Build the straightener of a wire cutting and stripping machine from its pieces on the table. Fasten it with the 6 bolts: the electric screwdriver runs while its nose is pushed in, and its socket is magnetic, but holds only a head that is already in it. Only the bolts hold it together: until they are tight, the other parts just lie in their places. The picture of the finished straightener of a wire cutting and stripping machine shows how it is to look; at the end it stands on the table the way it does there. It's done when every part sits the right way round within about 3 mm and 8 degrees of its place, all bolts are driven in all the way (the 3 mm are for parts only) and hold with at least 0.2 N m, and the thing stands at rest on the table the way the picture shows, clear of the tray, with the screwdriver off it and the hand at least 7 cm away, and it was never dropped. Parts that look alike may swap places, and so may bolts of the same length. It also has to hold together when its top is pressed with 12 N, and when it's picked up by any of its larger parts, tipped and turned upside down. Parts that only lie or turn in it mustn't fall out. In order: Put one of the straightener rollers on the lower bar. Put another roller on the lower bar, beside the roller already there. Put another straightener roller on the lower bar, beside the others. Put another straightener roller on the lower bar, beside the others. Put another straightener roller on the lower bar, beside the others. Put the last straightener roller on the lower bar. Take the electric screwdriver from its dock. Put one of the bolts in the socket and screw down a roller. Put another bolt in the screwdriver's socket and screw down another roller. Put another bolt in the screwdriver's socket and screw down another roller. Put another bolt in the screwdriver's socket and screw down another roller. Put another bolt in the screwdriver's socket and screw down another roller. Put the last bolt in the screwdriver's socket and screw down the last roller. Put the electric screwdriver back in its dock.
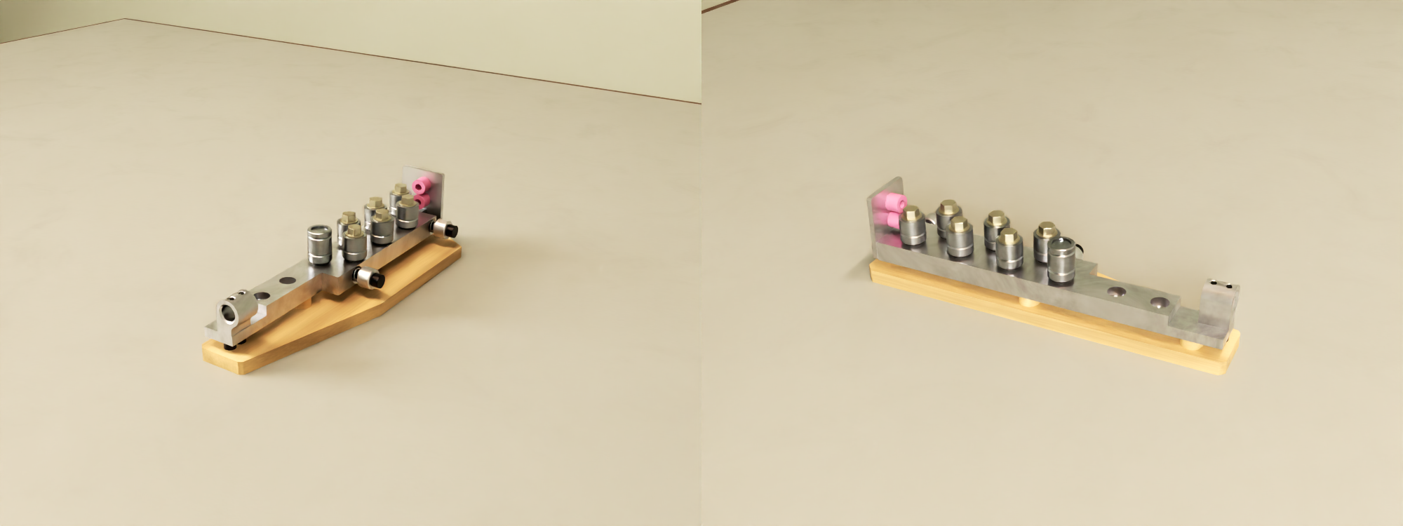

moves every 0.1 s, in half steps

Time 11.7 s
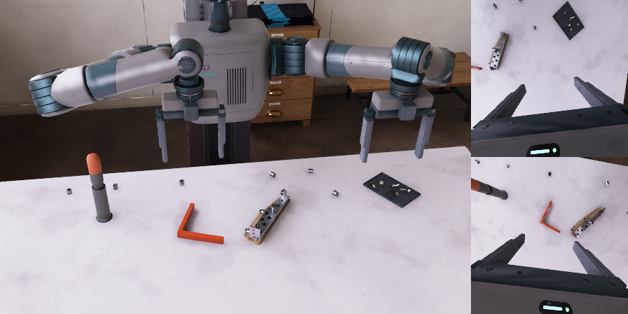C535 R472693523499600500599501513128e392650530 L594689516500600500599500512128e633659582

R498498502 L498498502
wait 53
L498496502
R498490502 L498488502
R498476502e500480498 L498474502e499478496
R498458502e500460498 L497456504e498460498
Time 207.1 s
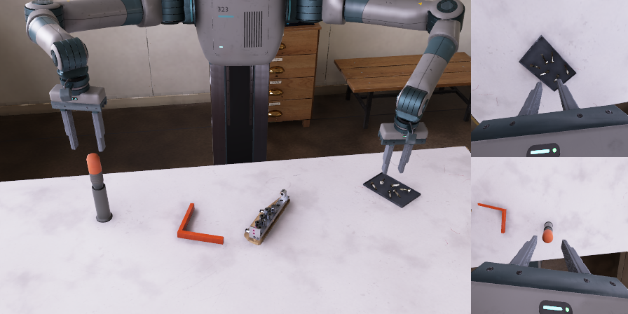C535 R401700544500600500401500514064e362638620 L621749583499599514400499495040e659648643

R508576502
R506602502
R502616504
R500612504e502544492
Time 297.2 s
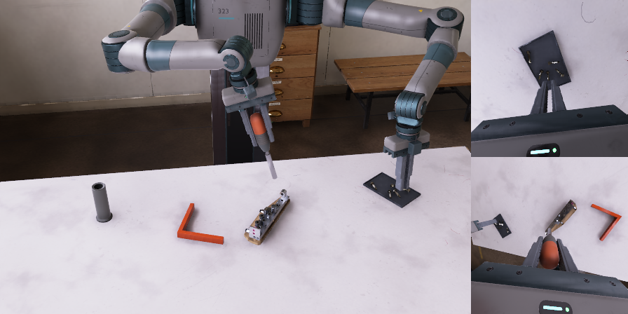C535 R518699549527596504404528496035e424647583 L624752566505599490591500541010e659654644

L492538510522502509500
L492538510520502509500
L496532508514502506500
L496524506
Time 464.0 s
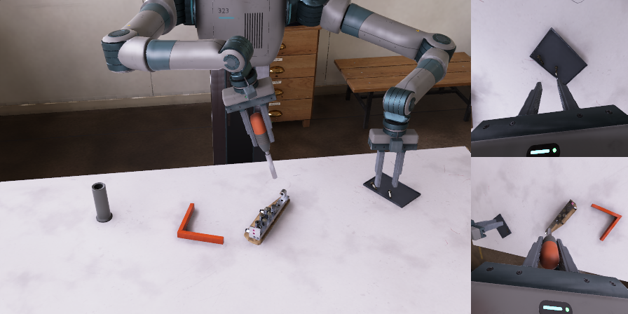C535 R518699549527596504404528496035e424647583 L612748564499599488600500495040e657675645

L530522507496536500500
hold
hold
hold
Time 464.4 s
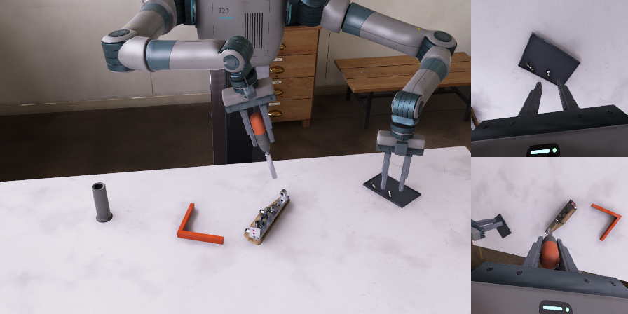C535 R518699549527596504404528496035e423647583 L616751565497599487598500479040e659675648

hold
hold
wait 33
L498500502498500500472
L498506504486500502500
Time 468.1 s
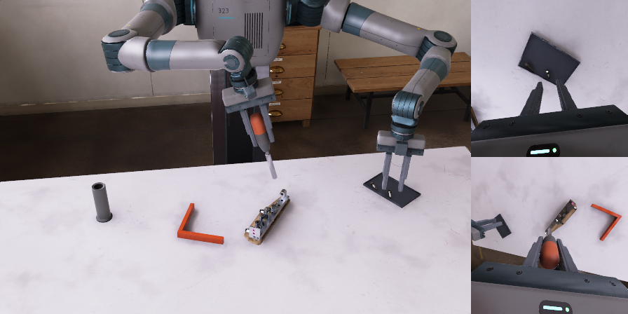C535 R518699549527596504404528496035e424647583 L616751564497599486598500479020e659675648

L500514504472500505500
L502520504452500509500
L502522506442502512500
L500522506446502512500
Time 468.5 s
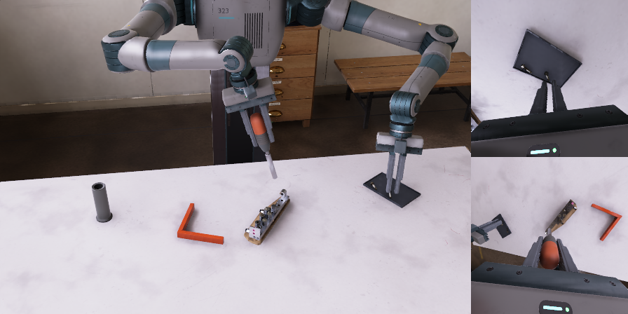C535 R518699549527596504404528496035e424647583 L617755565493593464598499479012e663674659

L496518506460502511500
L494516506
L496516504488502504500
L498514504
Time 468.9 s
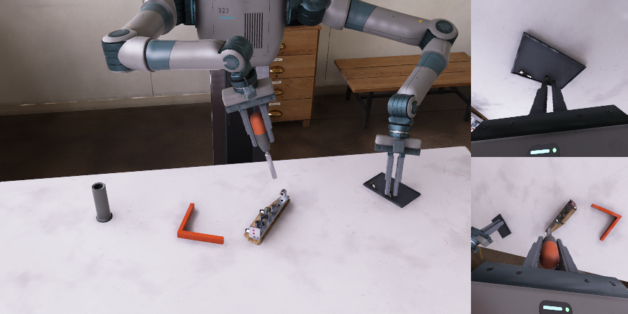C535 R518699549527596504404528496035e423647583 L617758565489587452598500479012e666672667

L500510502
hold
hold
hold
hold
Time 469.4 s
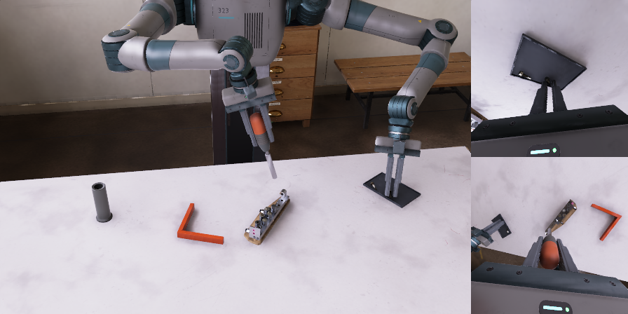C535 R518699549527596504404528496035e424647583 L617759565489586451598500478012e666673667

hold
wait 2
L498500502500500500488
hold
L496500502500500500500
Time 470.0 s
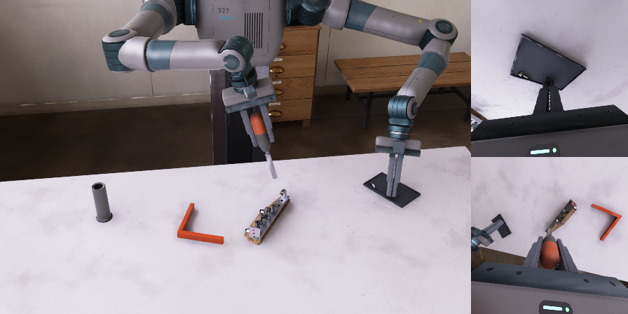C535 R518699549527596504404528496035e424647583 L617759565489586451598500478004e666673667

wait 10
L498498502
L502494504
L508490504
L514490504
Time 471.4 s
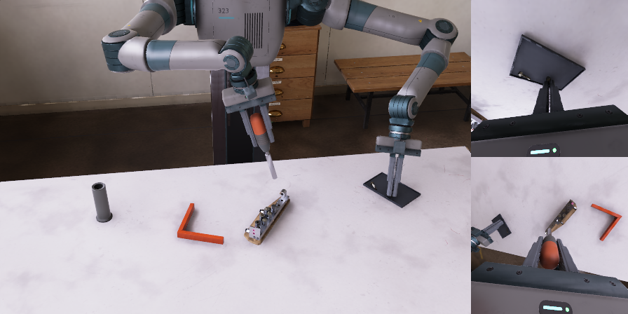C535 R518699549527596504404528496035e424647583 L618759565489587451598500478004e666672668

L514494502
L510500502
L504504502500500500514
L502504502500500500506
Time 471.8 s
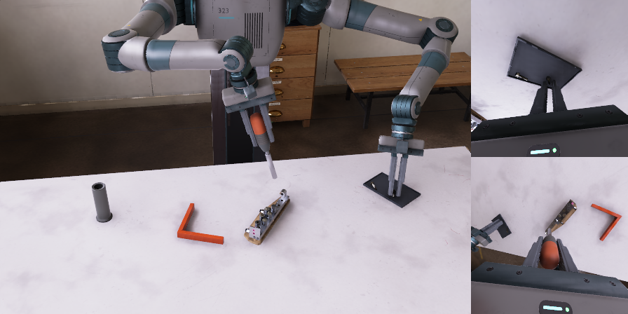C535 R518699549527596504404528496035e424647583 L619759566489587451598500478016e666672669

hold
hold
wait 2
L500498502504498498500
L500498504516498494500
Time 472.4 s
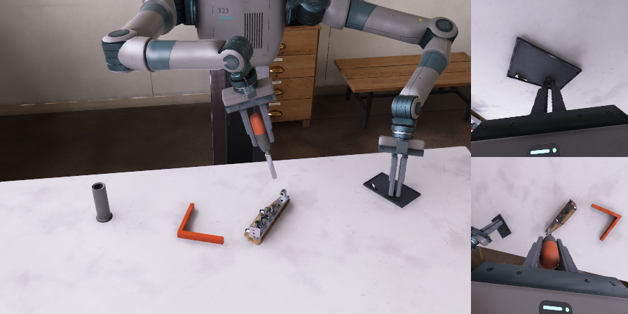C535 R518699549527596504404528496035e424647583 L619759566489587452598500479010e666672668

L500500506534498491500
L500504508556500488500
L498504510570500486500e453530375
L496504510570502486500
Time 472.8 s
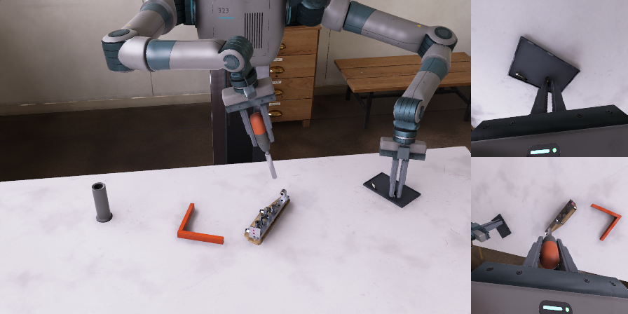C535 R518699549527596504404528496035e424647583 L620760566495597478598500479010e663675658

L496504510560502488500
L496504508538502491500
L498504506520500495500
L498502506
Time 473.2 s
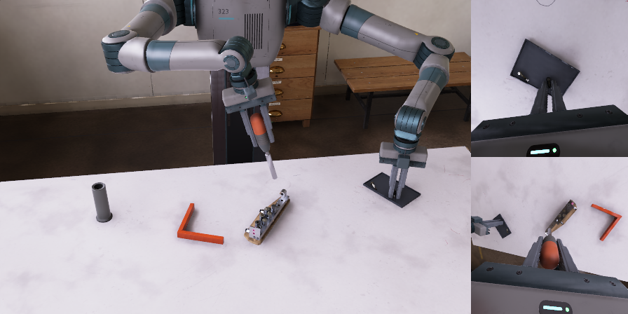C535 R518699549527596504404528496035e424647583 L620760567500600500598500478010e656678644

hold
hold
hold
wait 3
L498502502500500500491
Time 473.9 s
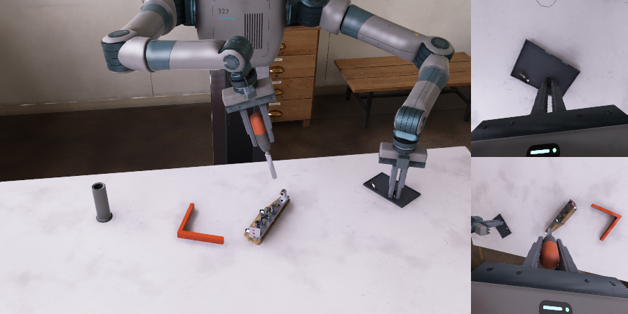C535 R518699549527596504404528496035e424647583 L620760567500600500598500479009e656678643

hold
hold
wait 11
L498494502
L498474500500494500500
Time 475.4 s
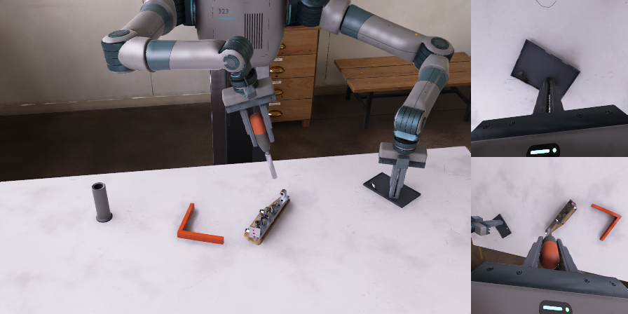C535 R518699549527596504404528496035e424647583 L620760567500600501598500479004e656678643

L490450498500482500500
L470426491498460500500
L448416487500442500500
R498498502 L423422480500428500500
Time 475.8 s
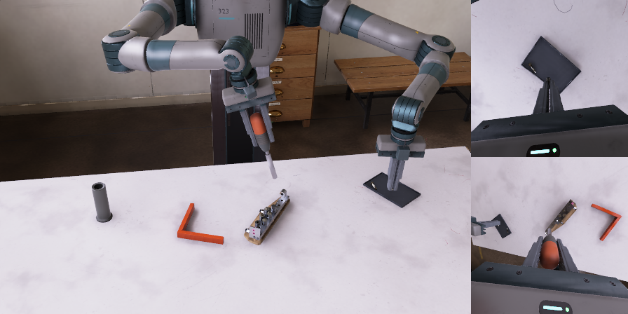C535 R518699549527596504404528496035e424647583 L615750566500600500600500499004e656676642

R498500502 L407434475506424500500
L395450473516422504500
R498500502 L391462473526424509500
R498500502 L391470475536428517500
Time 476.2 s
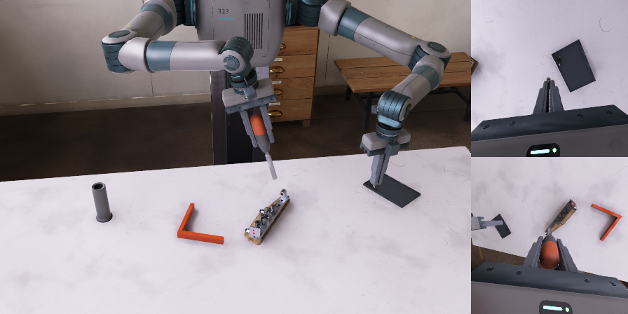C535 R518699549527596504404528496035e424647583 L600743561496600508592500539004e649676631

L389476477543432523500
R500500504 L389480479547434531500
L386484481547436537500
R500500504 L386488483547438545500
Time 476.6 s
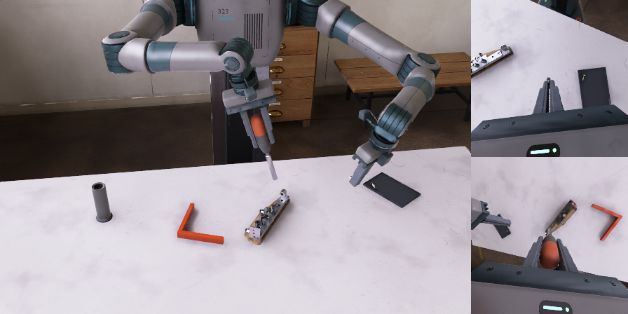C535 R519700549527596504404528496035e424647583 L583740558474593527572500569004e638680618

L386490485545440551500
R500500504 L386494485540440557500
L386496485536442561500
R500500504 L384498483532442563500
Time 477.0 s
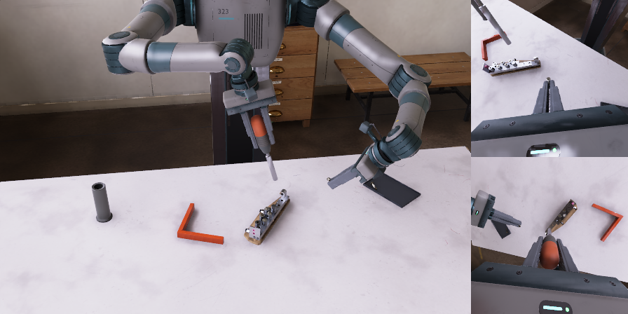C535 R519701549527596504404528496035e424648583 L566740555439573532547501588004e631688615

L382500483526442565500
R498500502 L379502481522442567500
R498500502 L376504483516440566500e494602564
R498500502 L376506483510440560500
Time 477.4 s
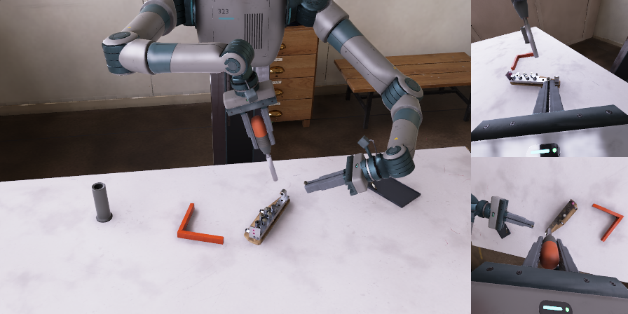C535 R519701549527596504404528496035e424648583 L547741552412544516519501598004e630702622

L382510487505444548500
R498500502 L398512491501460532500
L418512496500476516500
R498500502 L446508498
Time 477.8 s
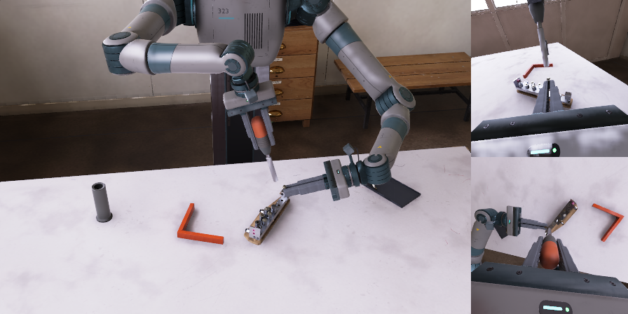C535 R519702549527596504404528496035e424648583 L533743550404528498498500600004e628714631

hold
hold
L494498504
L496498504500500500500
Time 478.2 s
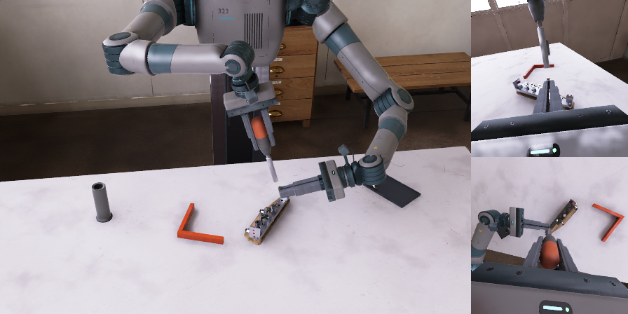C535 R519702549527596504404528496035e424648583 L530743550404527497496500600004e627715631

hold
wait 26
R498498504
R502510504
R506520504
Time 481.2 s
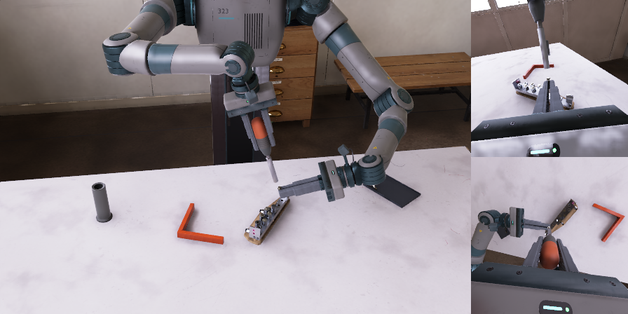C535 R519703549527596504404528496035e424649583 L530743550404527497496500600004e627715631

R508528502
R508526502
R504520502
R502512502 L498496502
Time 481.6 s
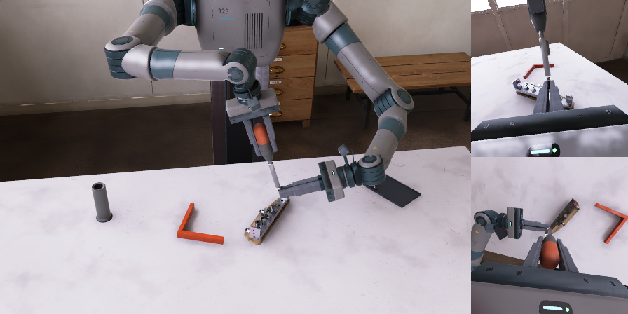C535 R521707549527596504404528496035e425651583 L530743550404527497496500600004e627715631

R500506504
R502504504
hold
R502502504
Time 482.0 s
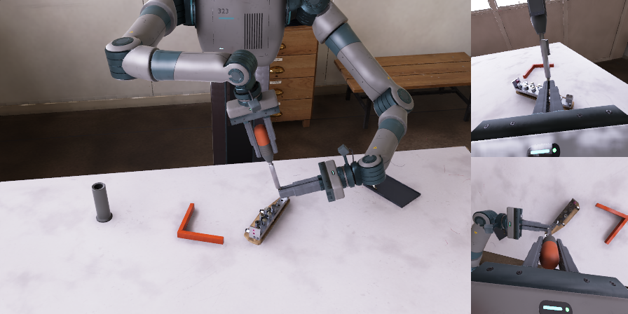C535 R521708549527596504404527496035e425652583 L530744550404528497496500600004e627715631

R504504504 L498494502
hold
R504508504
R502508504
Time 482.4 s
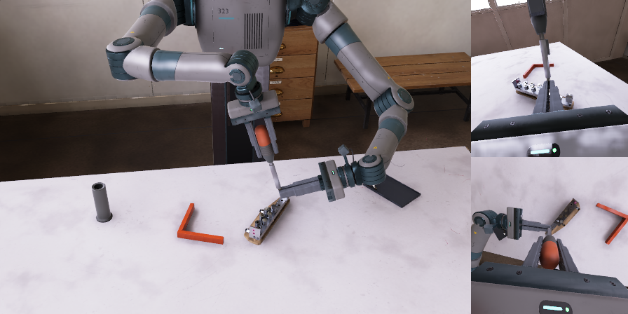C535 R522708549527596504404527496035e426652583 L531744550404528497496500600004e628715631

R502512502
R500512502
R500512502
hold
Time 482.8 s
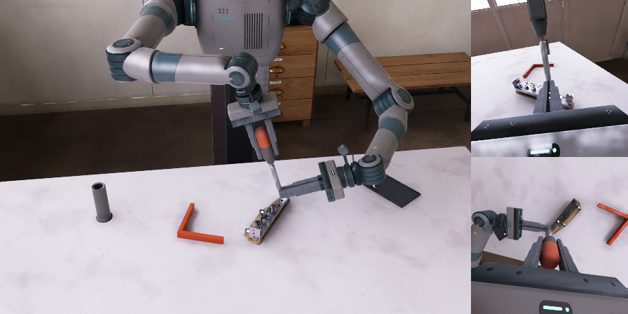C535 R522710549528596504404528496035e426653583 L530744550404528497497500600004e627715631

R500506504
R500506504
hold
R498502504
